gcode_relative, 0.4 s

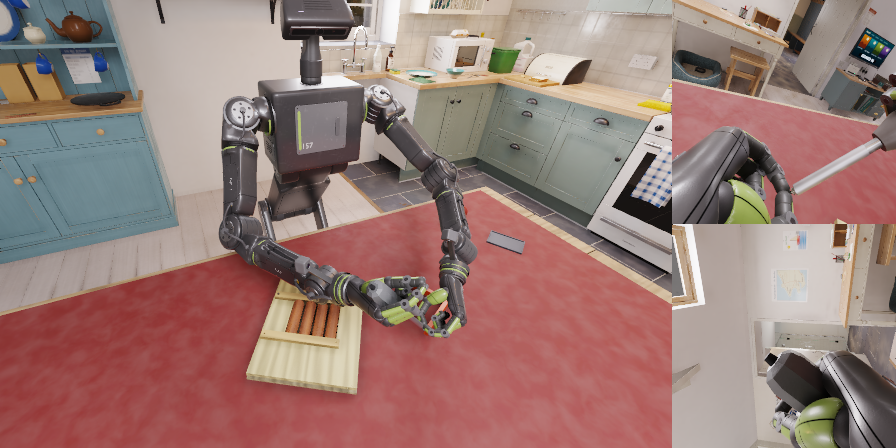R 682 -80 308, 31 71 62, 95 -30 -14, 0, tips 15 51 122, 16 60 124, 6 43 78, -10 38 74, -22 35 71. L 665 -17 122, 0 -88 -48, -100 0 -1, 0, tips 18 -41 106, 19 -53 108, 6 -45 63, -10 -43 56, -22 -41 51. Base. Camera 946 -368 681, -72 37 -58, 43 90 3

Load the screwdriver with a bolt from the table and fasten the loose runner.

T1 G91 G1 X0.0 Y0.0 Z0.0 A0.0 B0.0 C0.0 S0.4
T2 G91 G1 X-1.9 Y-1.6 Z-0.2
